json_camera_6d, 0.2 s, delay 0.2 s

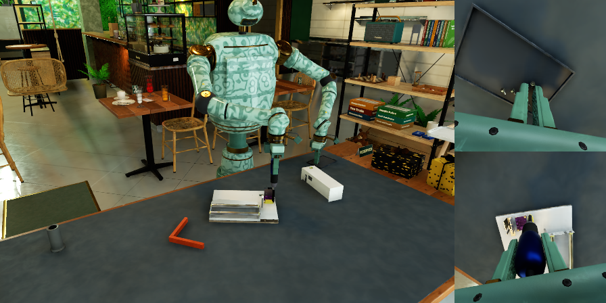R 190 71 1293, 0 92 38, 3 38 -92, 35. L 487 52 1749, -2 91 41, -52 34 -78, 9. Base. Camera 1505, 0 -92 -39
{"right": {"position": [0.190, 0.071, 1.293], "rotation": [1.000, -0.015, 0.023, 0.027, 0.384, -0.923], "gripper": 0.035}, "left": {"position": [0.487, 0.052, 1.749], "rotation": [0.852, 0.227, -0.472, -0.523, 0.337, -0.783], "gripper": 0.009}, "base": [0.000, 0.000, 0.000]}

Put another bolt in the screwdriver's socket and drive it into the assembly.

{"right": {"position": [0.190, 0.070, 1.293], "rotation": [1.000, -0.015, 0.023, 0.027, 0.384, -0.923], "gripper": 0.024}, "left": {"position": [0.487, 0.052, 1.749], "rotation": [0.852, 0.227, -0.472, -0.523, 0.338, -0.782], "gripper": 0.006}, "base": [0.000, 0.000, 0.000]}
